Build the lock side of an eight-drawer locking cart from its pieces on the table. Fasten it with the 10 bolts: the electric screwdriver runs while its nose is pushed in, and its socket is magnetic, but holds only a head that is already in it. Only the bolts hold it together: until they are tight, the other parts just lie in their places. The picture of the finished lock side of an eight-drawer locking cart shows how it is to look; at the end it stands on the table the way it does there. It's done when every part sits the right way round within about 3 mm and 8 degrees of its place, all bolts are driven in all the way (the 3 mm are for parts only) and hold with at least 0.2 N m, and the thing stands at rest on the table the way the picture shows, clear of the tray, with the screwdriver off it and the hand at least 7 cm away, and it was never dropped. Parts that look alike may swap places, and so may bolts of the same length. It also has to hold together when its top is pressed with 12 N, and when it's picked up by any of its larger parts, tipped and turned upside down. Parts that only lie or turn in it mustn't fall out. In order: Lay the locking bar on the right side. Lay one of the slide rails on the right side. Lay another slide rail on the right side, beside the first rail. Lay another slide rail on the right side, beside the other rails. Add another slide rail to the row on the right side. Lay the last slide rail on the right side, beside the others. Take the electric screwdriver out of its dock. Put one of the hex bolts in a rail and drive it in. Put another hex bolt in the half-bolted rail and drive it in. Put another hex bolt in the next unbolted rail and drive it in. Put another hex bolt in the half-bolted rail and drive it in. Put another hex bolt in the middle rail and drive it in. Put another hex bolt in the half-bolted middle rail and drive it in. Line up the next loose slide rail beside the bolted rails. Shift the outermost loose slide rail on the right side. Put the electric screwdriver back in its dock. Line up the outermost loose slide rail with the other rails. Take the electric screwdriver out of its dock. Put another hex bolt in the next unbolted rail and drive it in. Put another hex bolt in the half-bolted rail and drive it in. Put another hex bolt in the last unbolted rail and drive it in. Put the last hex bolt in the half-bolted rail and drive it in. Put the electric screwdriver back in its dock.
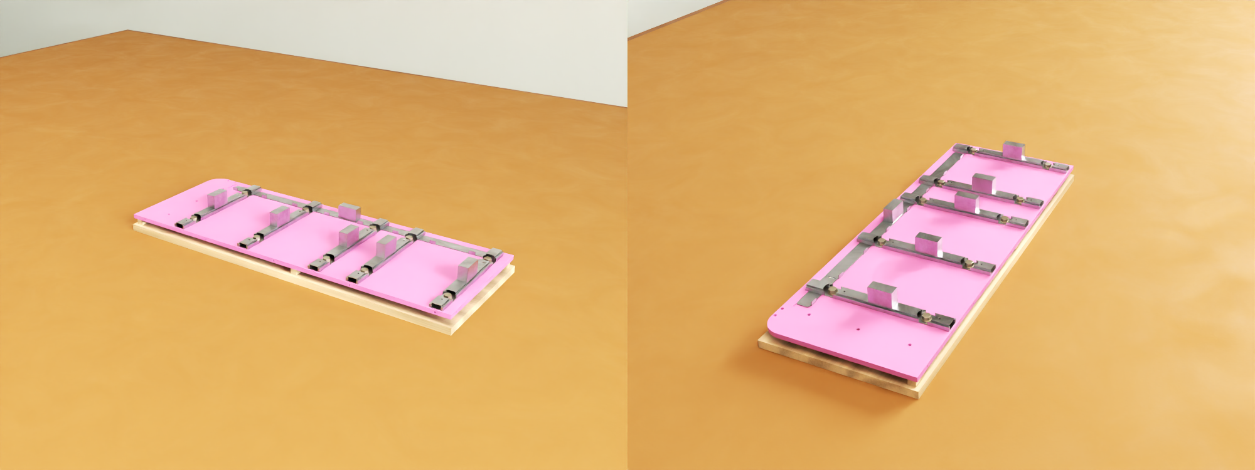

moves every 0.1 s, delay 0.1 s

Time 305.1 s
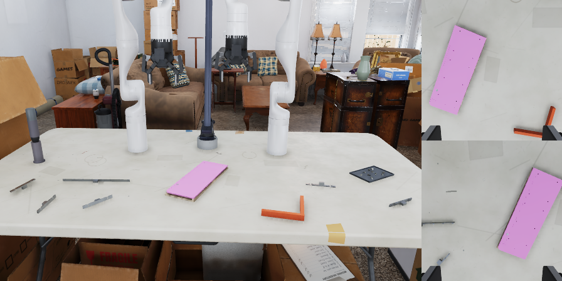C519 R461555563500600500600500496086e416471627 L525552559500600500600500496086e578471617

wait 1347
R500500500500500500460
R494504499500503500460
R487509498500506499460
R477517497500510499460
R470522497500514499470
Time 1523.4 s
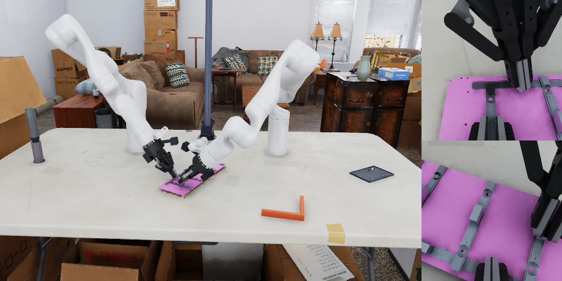C519 R470638548557582490484499401000e377511563 L478637533440570539554500584007e576530536

L504501498499497499500e502493503
L505501500499493499500
L506501501499491499500
L506501501500492499500
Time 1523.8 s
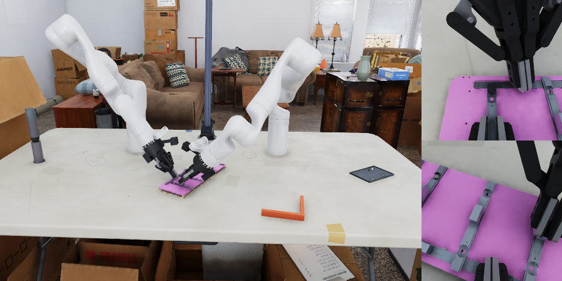C519 R470638548557582490484499401000e377511563 L478637533437570533547501588007e578527537

L505501500500495499500
L504501499500499499500
L504501497500503499500
L502501495500507499500
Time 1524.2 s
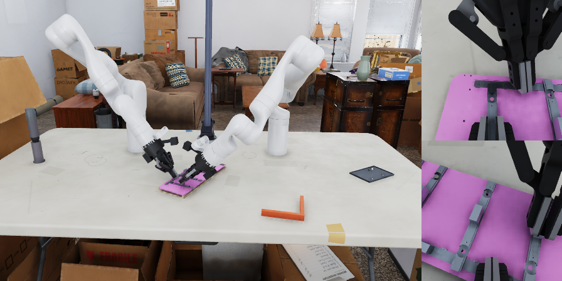C519 R470638548557582490484499401000e377511563 L479637534436570532545501589007e579526537

L502501493500508499500
L502501493499507499500
L502501494499505500500
L503501495499501500500
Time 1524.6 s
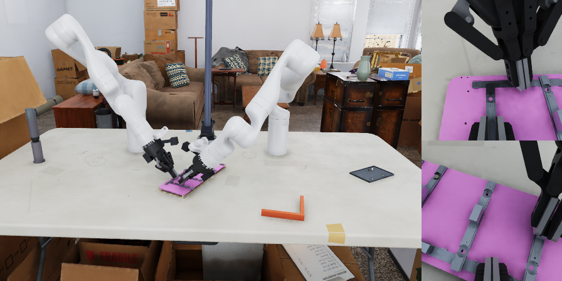C519 R470638548557582490484499401000e377511563 L478637533440570539554500584007e576529536

L504501497499496499500
L504501498499495499500
L505501499499496499500
L504501499499497499500
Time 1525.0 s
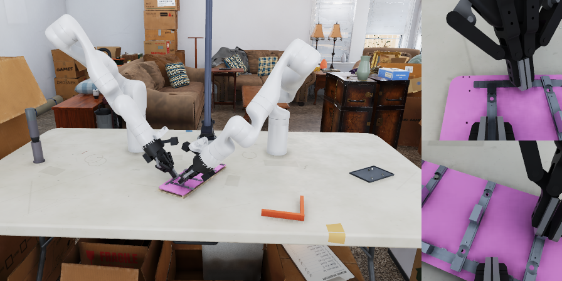C519 R470638548557582490484499401000e377511563 L478637533438570536551501586007e577529536

L504501499500498499500
L504501498
hold
hold
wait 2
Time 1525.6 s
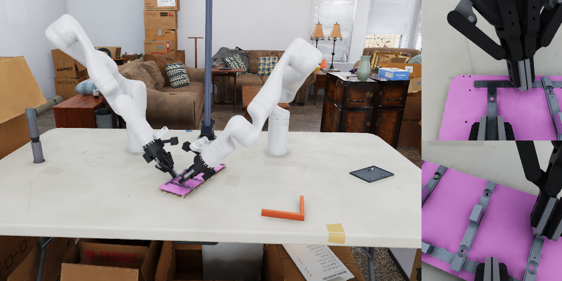C519 R470638548557582490484499401000e377511563 L478637533438570535550500587007e577528536

hold
hold
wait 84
L504501498499498499500
L504501499499495499500
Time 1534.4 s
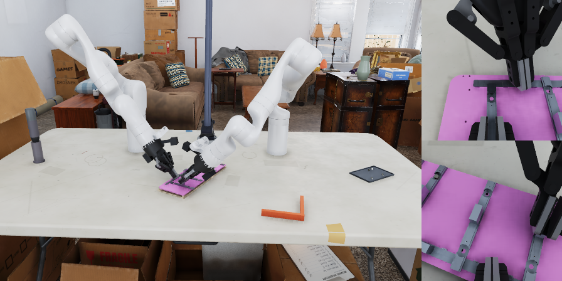C519 R470638548557582490483499401000e377511563 L479637533438570535549500587007e577528536

L505501499500494499500
L505501500500495500500
L504501498500498499500
L504501497500502499500
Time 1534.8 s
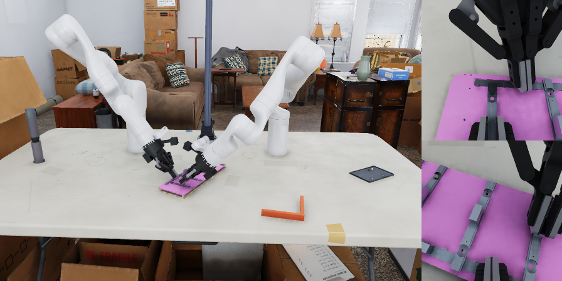C519 R470638548557582490484499401000e377511563 L479637534436570531544501590007e580527537

L503501495500506499500
L502501493500508500500
L501501493499508499500
L502501493499505499500
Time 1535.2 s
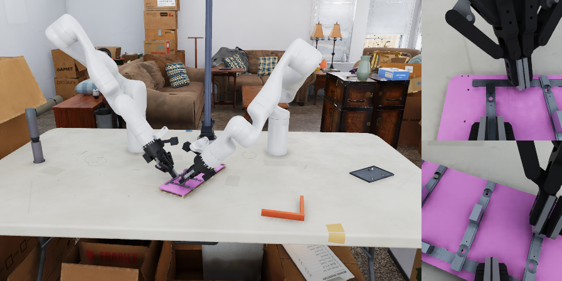C519 R470638548557582490483499401000e377511563 L479637533439570538552499585007e577529536

L503501495
L504501497499497500500
L505501499499493500500
L506501500499491499500
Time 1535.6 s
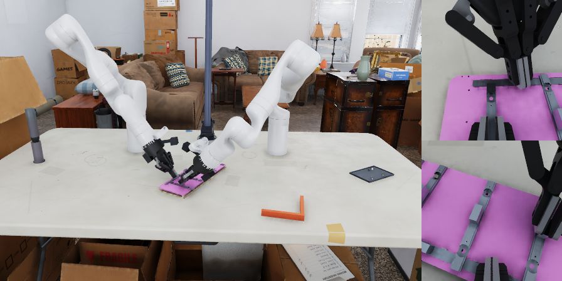C519 R470638548557582490484499401000e377511563 L479637533438570536551500586007e577529536

L506501501500491499500
L506501500500494499500
L504501499500498499500
L503500497500502499500
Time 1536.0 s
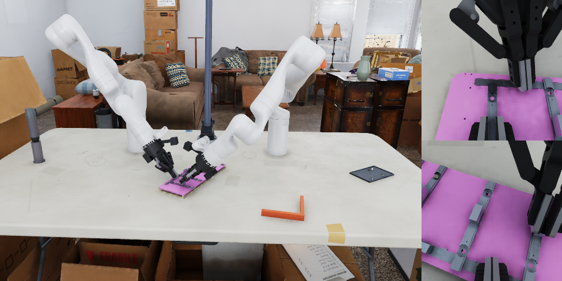C519 R470638548557582490484499401000e377511563 L479637533436570531544501590007e580527537

L502500495500506499500
L501500493500508499500e487505498
L501500492499508500500
L502500493499505500500
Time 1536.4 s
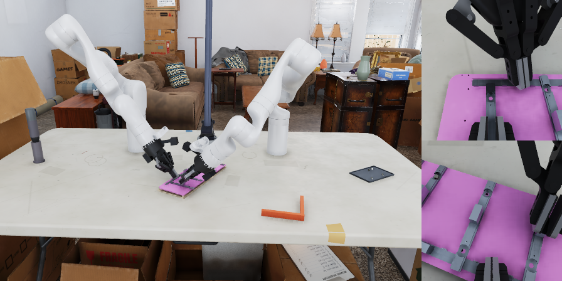C519 R470638548557582490483499401000e377511563 L479637533439570538552499585007e577528536

L503500495
L504500497498497500500
L504501499499493500500
L506501500499491499500
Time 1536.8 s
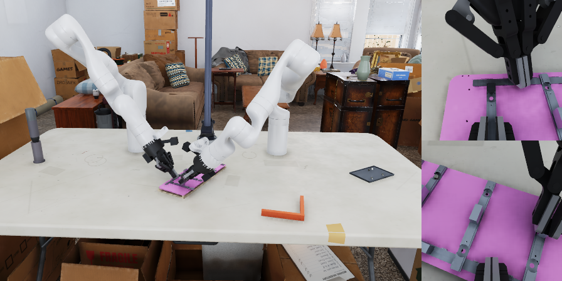C519 R470638548557582490483499401000e377511563 L479637532439570537552501585007e576529536

L506501501500492499500
L506501501500494499500
L505501499500498499500
L504501496500502499500
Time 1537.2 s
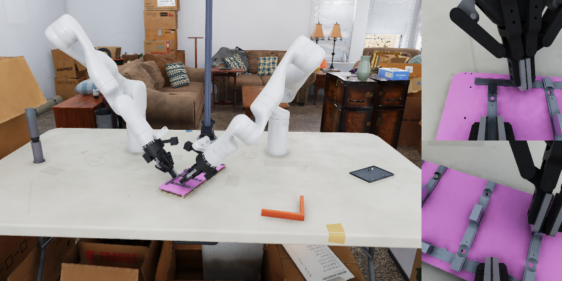C519 R470638548557582490484499401000e377511563 L479637533436570531544501590007e580526537

L503501494500506499500
L502501493500508499500
L501501493499508499500
L502501493499505499500
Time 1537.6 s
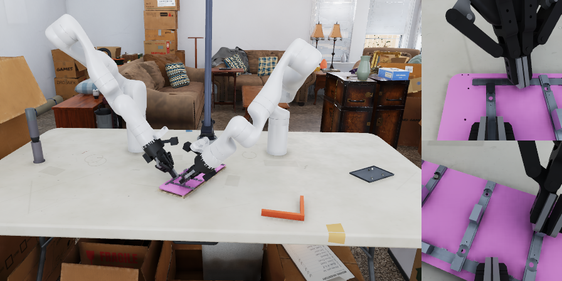C519 R470638548557582490483499401000e377511563 L479637532440570538553500585007e576529536

L503501495499501500500
L504501497499497500500
R496511501 L504501499499493499500
L505501501499491499500
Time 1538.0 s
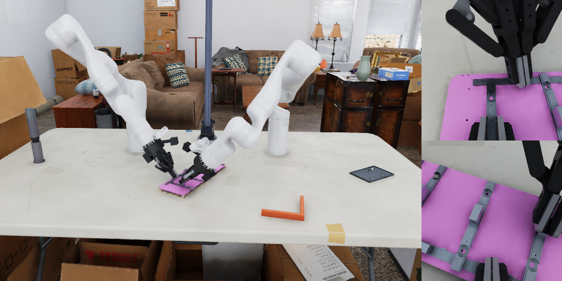C519 R470638548557582490483499401000e377511563 L479637532439570537552500585007e576530536

L506501502499491499500
L506501501500494499500
L505501499
L504501497500503499500
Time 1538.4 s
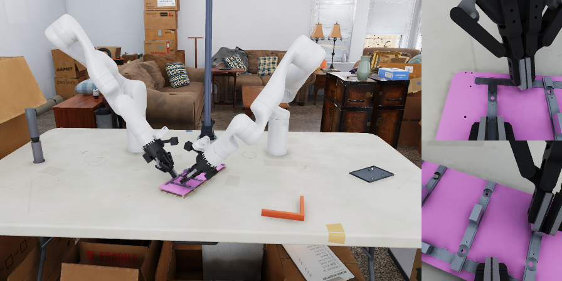C519 R470638548557582490484499401000e377511563 L480637533436570531544501590007e580526537

L503501495500506499500
L502501494500508499500
L502501493499508499500
L502501493499506500500
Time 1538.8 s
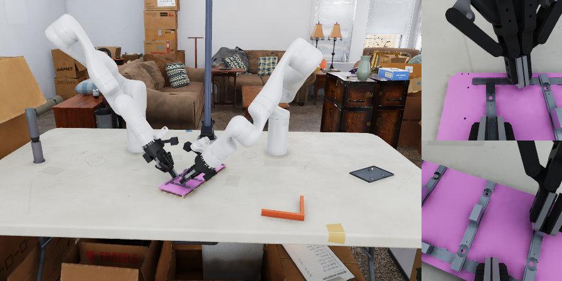C519 R470638548557582490483499401000e377511563 L479637532440570538553500585007e576529536

L503501495499501500500
L504501497499497499500
L504501498499495499500
L505501498499495499500
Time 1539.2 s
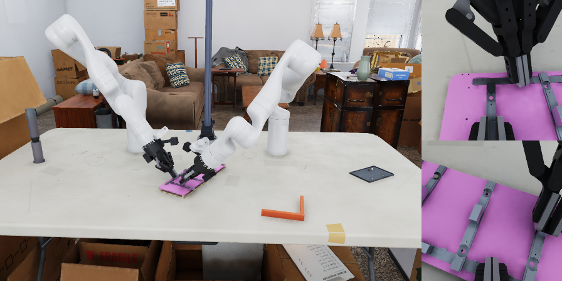C519 R470638548557582490483499401000e377511563 L479637532439570538553500585007e577530536

hold
hold
L504501498
hold
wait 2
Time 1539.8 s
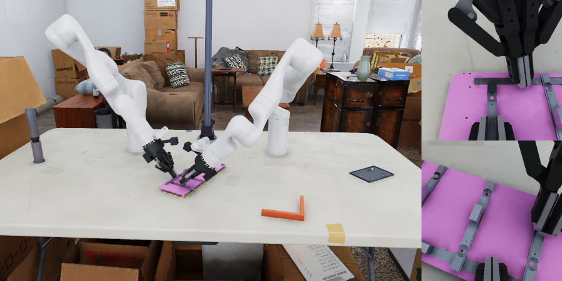C519 R470638548557582490483499401000e377511563 L479637532438570535550500587007e578528536

hold
hold
hold
hold
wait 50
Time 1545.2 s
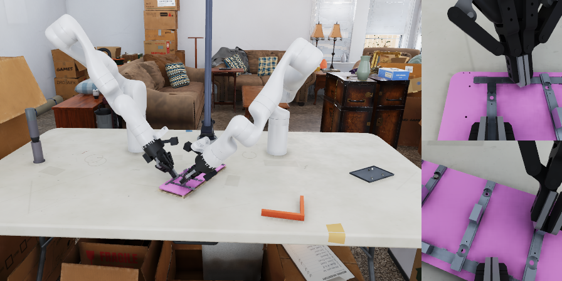C519 R470638548557582490483499401000e377511563 L480637532438570535550500587007e578528536

hold
hold
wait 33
L500501501500499500500
L501501501500497500500
